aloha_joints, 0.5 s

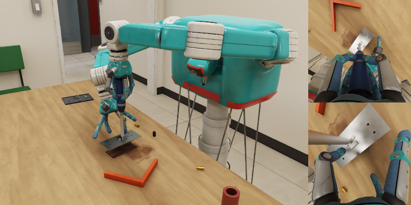R joints 65 36 -66 90 85 -72 139, 461 -71 812, -8 33 -94, 20 -92 -34, 86, tips 0 -50 123, 96 0 109, 0 49 123, -96 0 109. L joints 100 22 -77 76 -81 89 73, 469 -11 974, 0 0 -100, 100 -1 0, 23, tips 0 17 121, 18 0 122, 0 -20 122, -19 0 122. Torso joints 407. Base. Camera 860 783 1315, -51 -77 -38, -83 55 1
[1.741, 0.388, -1.346, 1.322, -1.410, 1.546, 1.273, 0.18, 0.000, 0.017, 0.121, 0.018, 0.000, 0.122, 0.000, -0.020, 0.122, -0.019, 0.000, 0.122, 1.138, 0.635, -1.158, 1.565, 1.479, -1.258, 2.420, 0.68, 0.000, -0.050, 0.123, 0.096, 0.000, 0.109, 0.000, 0.049, 0.123, -0.096, 0.000, 0.109, 0.407, 0.000, 0.000, 0.000]

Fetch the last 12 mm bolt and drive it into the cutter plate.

[1.736, 0.385, -1.350, 1.324, -1.414, 1.540, 1.276, 0.07, 0.000, -0.011, 0.101, -0.019, 0.007, 0.090, -0.002, 0.016, 0.093, 0.021, 0.006, 0.087, 1.138, 0.635, -1.158, 1.566, 1.479, -1.258, 2.420, 0.68, 0.000, -0.049, 0.123, 0.096, 0.000, 0.109, 0.000, 0.050, 0.123, -0.095, 0.000, 0.109, 0.407, 0.000, 0.000, 0.001]
